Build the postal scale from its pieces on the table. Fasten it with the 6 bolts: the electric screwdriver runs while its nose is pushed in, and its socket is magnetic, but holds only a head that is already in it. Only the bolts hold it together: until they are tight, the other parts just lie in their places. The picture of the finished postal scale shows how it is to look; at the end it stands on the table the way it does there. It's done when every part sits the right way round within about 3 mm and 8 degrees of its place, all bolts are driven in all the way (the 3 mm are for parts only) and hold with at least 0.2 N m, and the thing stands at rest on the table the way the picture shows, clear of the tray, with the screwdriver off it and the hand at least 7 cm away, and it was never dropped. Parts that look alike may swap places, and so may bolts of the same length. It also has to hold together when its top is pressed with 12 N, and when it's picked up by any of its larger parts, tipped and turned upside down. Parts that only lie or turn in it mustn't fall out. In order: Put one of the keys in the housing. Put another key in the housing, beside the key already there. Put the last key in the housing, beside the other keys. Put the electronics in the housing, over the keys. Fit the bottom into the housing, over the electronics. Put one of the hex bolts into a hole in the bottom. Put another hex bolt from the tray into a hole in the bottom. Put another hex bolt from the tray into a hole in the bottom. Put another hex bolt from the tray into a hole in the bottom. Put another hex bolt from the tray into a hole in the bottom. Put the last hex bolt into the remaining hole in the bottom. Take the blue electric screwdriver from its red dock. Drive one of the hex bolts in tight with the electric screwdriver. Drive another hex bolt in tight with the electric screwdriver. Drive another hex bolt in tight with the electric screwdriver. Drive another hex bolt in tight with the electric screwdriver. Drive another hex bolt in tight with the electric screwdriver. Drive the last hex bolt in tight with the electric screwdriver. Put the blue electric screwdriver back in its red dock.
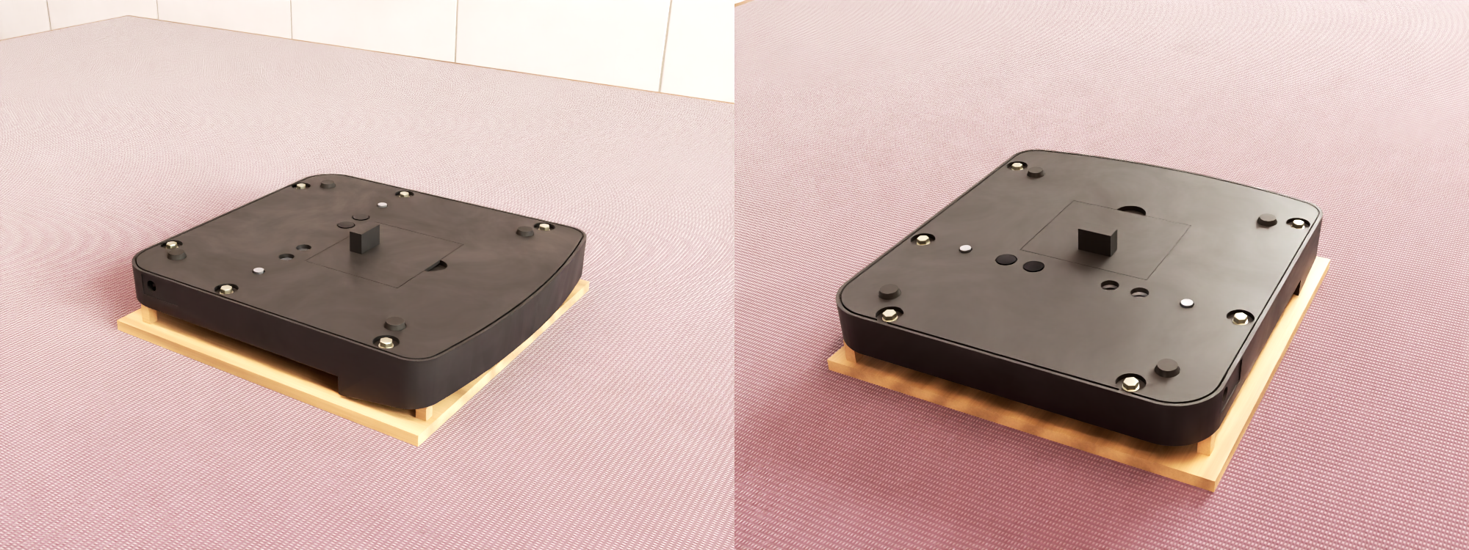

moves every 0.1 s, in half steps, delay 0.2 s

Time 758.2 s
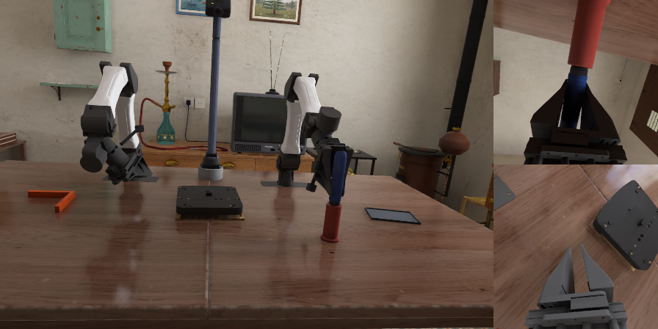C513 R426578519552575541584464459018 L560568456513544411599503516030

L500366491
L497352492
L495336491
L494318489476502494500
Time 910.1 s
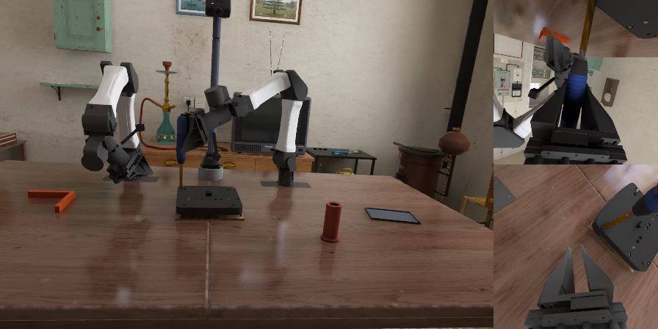C513 R426577520553575541583463459018 L449558513427543447560503420030

hold
hold
hold
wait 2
L499502508502504501500
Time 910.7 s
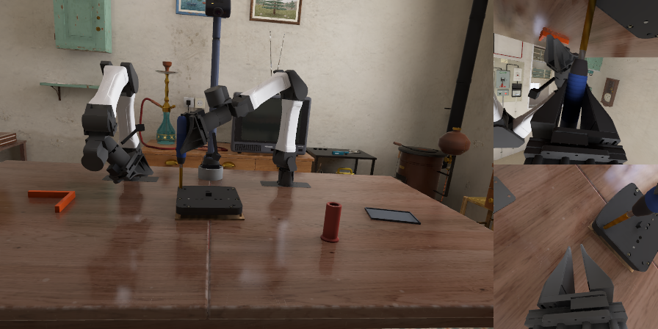C513 R426577520553575541583463459018 L449558513427543447560503420030

L494508513502518501500
L489516519504532502500
L491522531507548499500
L492524538510558498500
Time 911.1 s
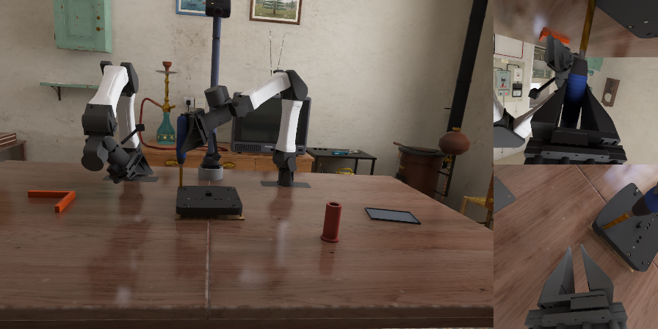C513 R426577520553575541583463459018 L449558513425543449557503418030

L491514540509568500500
L490506542508576501500
L496506544511582500500
L502508545513584499500
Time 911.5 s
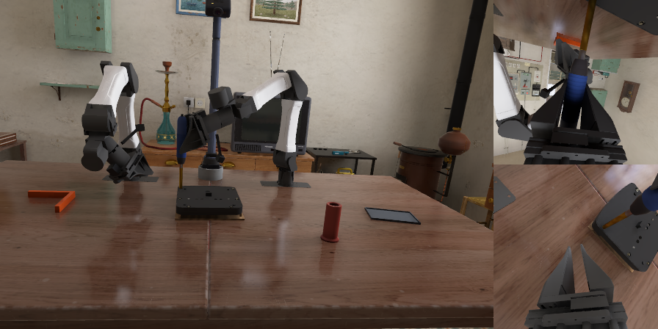C513 R426577520553575541583463459018 L449559515414543471534503406030

L507510543515584500500
L512508538515580500500
L513506534514574502500
L512504527513564501500
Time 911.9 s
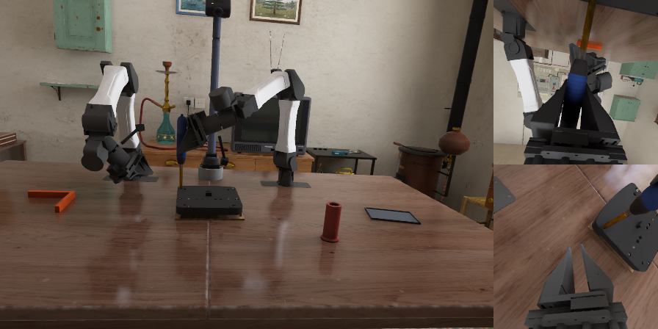C513 R426577520553575541583463459018 L449559516410543498504505400030

L512502523512554503500
L507498510507542503500
L496490485500526504500
L486482468493512506500
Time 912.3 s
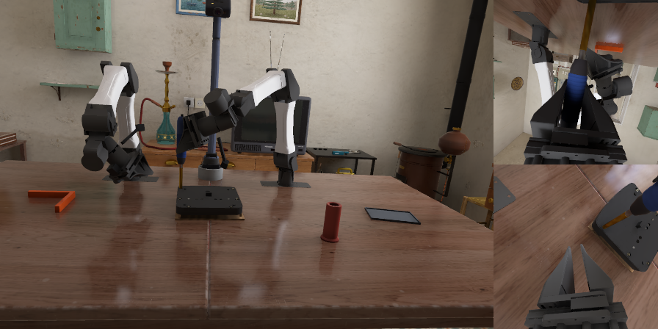C513 R426577520553575541583463459018 L449558516412543522479507402030

L482474470490496509500
L484468473484484511500
L484466467482470512500
L487464461480456511500
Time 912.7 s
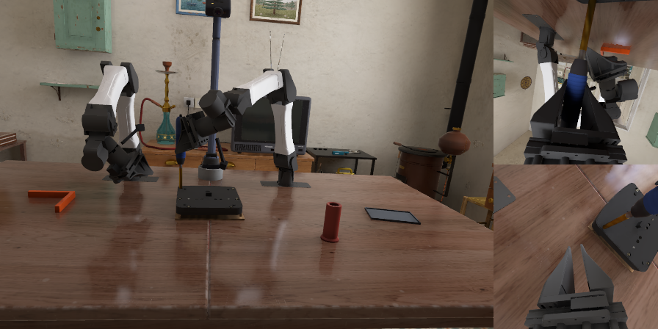C513 R426577520553575541583463459018 L449558515413542526476511403030

L491466452478440510500
L495466447479428508500
L501470448482418507500
L505472450484414506500
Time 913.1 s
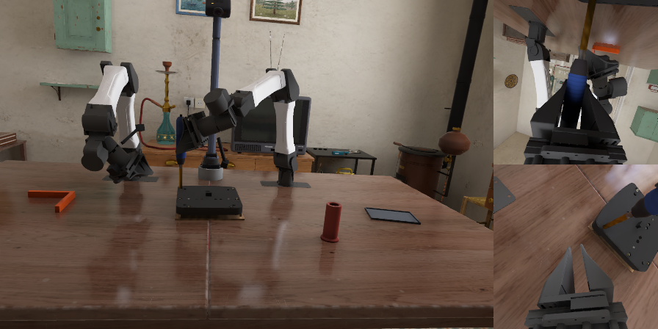C513 R426577520553575541583463459018 L448558515410542509494509401030

L509474456486412507500
L512476464487416505500
L513476471489422506500
L512478477490430507500
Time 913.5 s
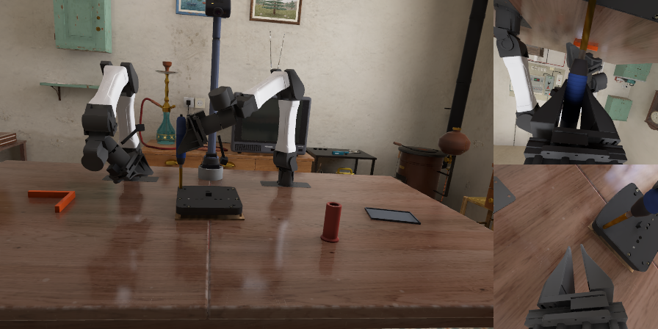C513 R426577520553575541583463459018 L449558514412543478527506404030

L510478483490440507500
L507482488493450506500
L503496493497464503500
L499508497499474502500
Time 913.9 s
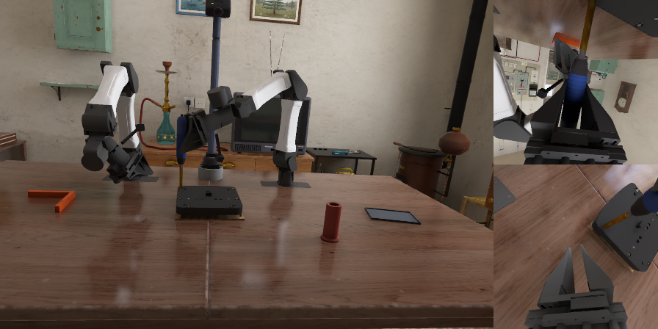C513 R426577520553575541583463459018 L449558514421543456550504414030

hold
L498510499
hold
L497508501499496502500
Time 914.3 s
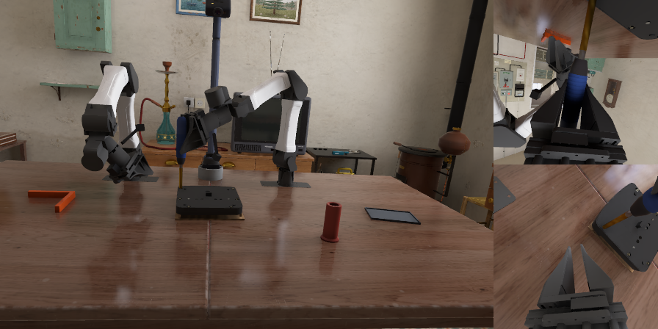C513 R426577520553575541583463459018 L449559514426543448558503419030

hold
hold
hold
hold
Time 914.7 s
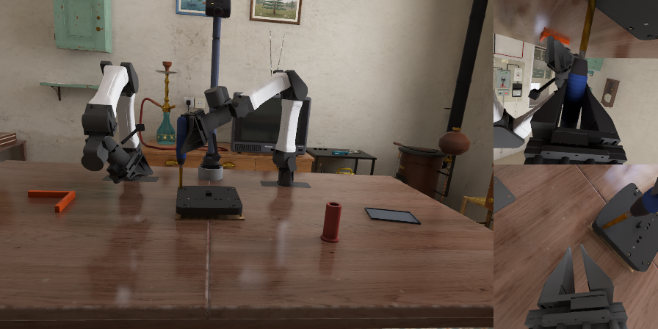C513 R426577520553575541583463459018 L449559514427543448559503420030

hold
hold
hold
hold
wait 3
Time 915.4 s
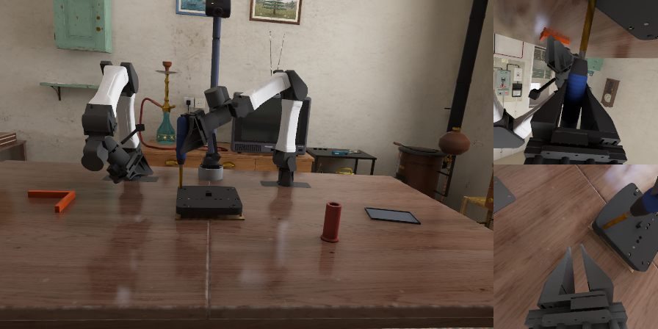C513 R426577520553575541583463459018 L449559514427543448559503420030

hold
hold
hold
hold
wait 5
